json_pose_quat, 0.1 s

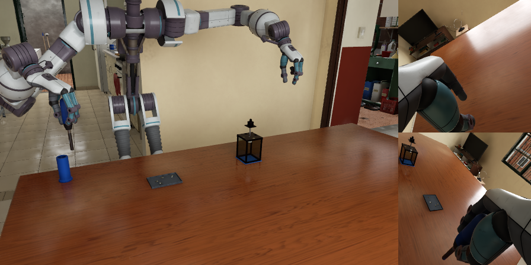R 555 -343 234, 10 11 -99, 75 65 15, 23, tips 21 34 153, 33 78 154, 9 77 155. L 476 648 295, 0 1 -100, -98 -18 0, 19, tips 21 -31 153, 23 -85 155, 8 -54 93. Base. Camera 1620 -302 522, -87 36 -33, 39 92 0
{"right": {"position": [0.555, -0.343, 0.234], "rotation": [0.023, 0.412, 0.908, 0.070], "gripper": 0.023, "thumb": [0.021, 0.034, 0.153], "index": [0.033, 0.078, 0.154], "middle": [0.009, 0.077, 0.155]}, "left": {"position": [0.476, 0.648, 0.295], "rotation": [0.001, -0.769, 0.639, 0.003], "gripper": 0.019, "thumb": [0.021, -0.031, 0.153], "index": [0.023, -0.085, 0.155], "middle": [0.008, -0.054, 0.093]}, "base": [0.000, 0.000, 0.000]}

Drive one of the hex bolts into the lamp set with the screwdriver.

{"right": {"position": [0.583, -0.301, 0.223], "rotation": [0.025, 0.404, 0.911, 0.073], "gripper": 0.008, "thumb": [0.023, 0.052, 0.148], "index": [0.032, 0.068, 0.152], "middle": [0.009, 0.071, 0.153]}, "left": {"position": [0.476, 0.648, 0.294], "rotation": [0.001, -0.769, 0.639, 0.002], "gripper": 0.018, "thumb": [0.022, -0.030, 0.153], "middle": [0.008, -0.055, 0.092]}}
